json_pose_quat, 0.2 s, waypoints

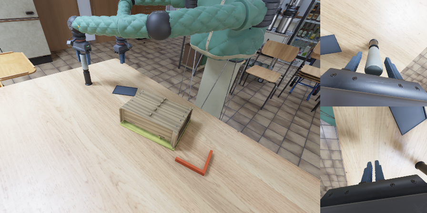R 607 -313 123, 0 0 -100, 88 47 0, 9. L 856 -318 164, 0 0 -100, 48 -88 0, 66. Base. Camera 1028 725 621, -48 -61 -63, -83 55 9
{"right": {"position": [0.607, -0.313, 0.123], "rotation": [0.000, 0.514, 0.858, 0.000], "gripper": 0.009}, "left": {"position": [0.856, -0.318, 0.164], "rotation": [0.002, 0.969, 0.247, 0.000], "gripper": 0.066}, "base": [0.000, 0.000, 0.000]}

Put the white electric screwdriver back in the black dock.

{"right": {"position": [0.607, -0.313, 0.122], "gripper": 0.010}, "left": {"position": [0.857, -0.318, 0.198], "rotation": [0.001, 0.969, 0.247, 0.000]}}
